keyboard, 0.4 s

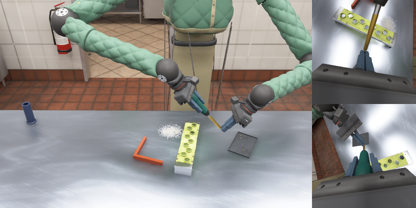R 175 642 934, 65 76 -1, -34 28 -90, 34. L 287 759 934, -61 79 0, 1 0 100, 2. Base. Camera 877, 0 56 83, 100 0 0

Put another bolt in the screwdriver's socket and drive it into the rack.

R> d3 f4 x34 L> x2
